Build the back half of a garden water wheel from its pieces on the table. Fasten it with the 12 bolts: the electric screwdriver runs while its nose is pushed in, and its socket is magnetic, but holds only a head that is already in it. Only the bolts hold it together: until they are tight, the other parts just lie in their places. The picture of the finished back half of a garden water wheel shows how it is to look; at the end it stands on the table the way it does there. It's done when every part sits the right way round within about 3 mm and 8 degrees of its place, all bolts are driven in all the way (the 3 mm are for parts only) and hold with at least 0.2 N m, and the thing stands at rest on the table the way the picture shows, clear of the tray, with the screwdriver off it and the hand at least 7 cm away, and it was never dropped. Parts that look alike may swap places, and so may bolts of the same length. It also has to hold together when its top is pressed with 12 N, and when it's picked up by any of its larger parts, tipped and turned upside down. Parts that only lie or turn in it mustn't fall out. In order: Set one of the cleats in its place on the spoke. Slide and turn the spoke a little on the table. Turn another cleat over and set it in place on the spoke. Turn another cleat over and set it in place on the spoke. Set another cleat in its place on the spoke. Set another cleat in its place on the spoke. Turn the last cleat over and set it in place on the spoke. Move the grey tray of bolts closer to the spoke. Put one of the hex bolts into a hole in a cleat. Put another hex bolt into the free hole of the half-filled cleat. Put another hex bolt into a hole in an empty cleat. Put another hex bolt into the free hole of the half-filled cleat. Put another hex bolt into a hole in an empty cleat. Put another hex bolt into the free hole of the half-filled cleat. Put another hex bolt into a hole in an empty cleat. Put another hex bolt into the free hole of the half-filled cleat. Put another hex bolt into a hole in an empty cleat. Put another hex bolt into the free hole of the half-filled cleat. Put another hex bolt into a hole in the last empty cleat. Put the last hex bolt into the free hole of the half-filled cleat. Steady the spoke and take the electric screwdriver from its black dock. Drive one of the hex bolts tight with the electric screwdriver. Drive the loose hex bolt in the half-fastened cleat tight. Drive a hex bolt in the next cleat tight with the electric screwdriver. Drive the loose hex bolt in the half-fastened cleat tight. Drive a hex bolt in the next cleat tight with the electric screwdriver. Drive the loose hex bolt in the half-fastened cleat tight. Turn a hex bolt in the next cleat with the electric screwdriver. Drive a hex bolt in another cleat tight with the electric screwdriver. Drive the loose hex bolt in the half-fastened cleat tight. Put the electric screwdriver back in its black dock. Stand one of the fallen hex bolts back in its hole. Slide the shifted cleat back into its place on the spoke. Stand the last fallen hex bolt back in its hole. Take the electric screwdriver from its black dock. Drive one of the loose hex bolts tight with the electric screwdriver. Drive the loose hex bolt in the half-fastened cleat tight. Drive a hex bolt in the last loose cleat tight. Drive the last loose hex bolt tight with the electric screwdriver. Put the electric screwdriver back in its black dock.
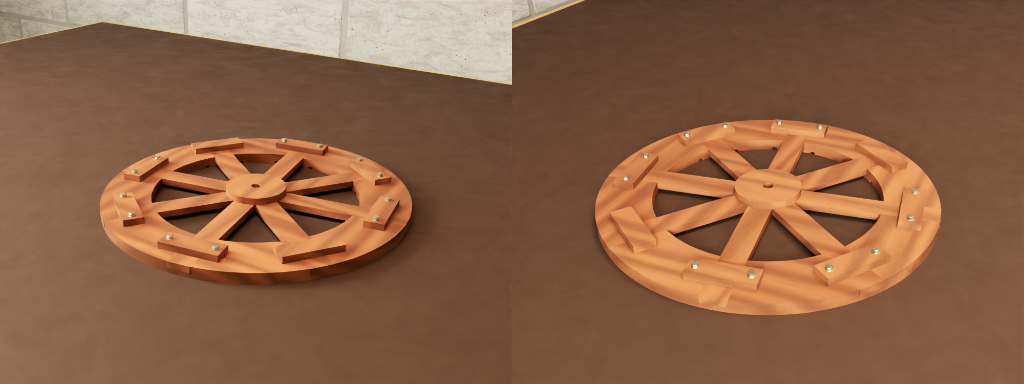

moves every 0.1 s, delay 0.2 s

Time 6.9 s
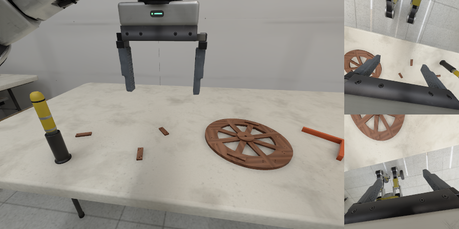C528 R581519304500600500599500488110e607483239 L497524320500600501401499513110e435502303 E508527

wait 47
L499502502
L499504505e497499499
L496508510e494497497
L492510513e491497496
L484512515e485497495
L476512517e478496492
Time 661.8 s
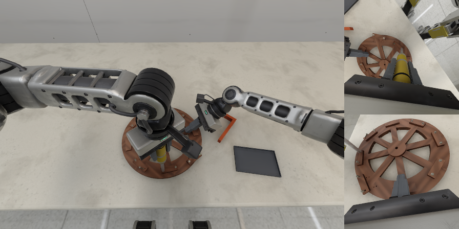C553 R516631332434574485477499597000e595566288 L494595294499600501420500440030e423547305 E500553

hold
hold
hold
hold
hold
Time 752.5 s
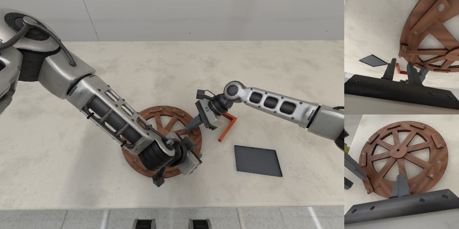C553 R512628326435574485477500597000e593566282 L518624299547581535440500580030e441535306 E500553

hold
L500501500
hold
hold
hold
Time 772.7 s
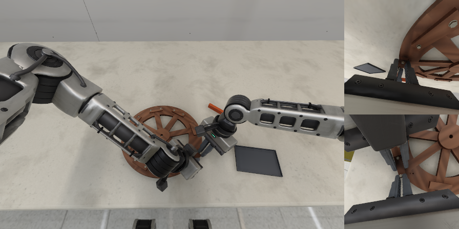C553 R524631303469594484443495582007e602558279 L518631299546582535440500580018e438545305 E500553

hold
hold
hold
hold
hold
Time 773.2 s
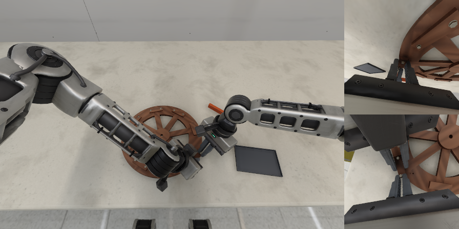C553 R524631303469594484443495582007e602558279 L518631299546582535440500580018e438545305 E500553

hold
L499503500
hold
hold
hold
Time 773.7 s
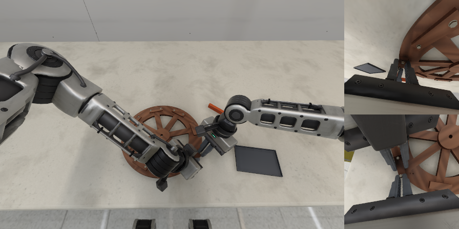C553 R524631303469594485443495582007e602558279 L518631299546582535440500580018e438545305 E500553

hold
hold
hold
hold
hold
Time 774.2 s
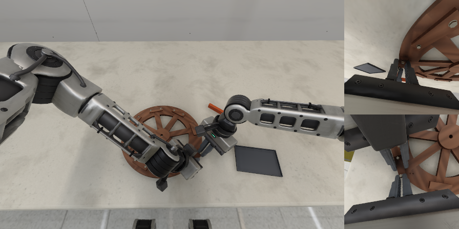C553 R524631303469594485443495582007e602558279 L518631299546582535440500580018e438545305 E500553

hold
hold
hold
hold
hold
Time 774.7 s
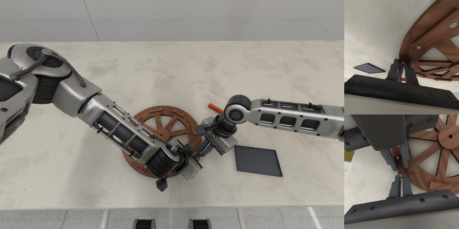C553 R524631303469594484443495582007e602558279 L518631299546582535440500580018e438545305 E500553

hold
hold
hold
hold
hold
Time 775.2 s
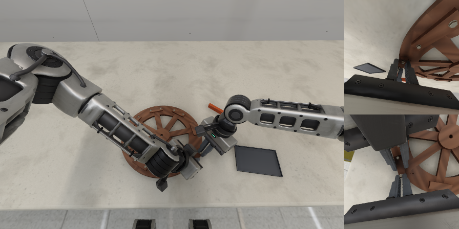C553 R524631303469594484443495582007e602558279 L518631299546582535440500580018e438545305 E500553

hold
hold
hold
hold
hold
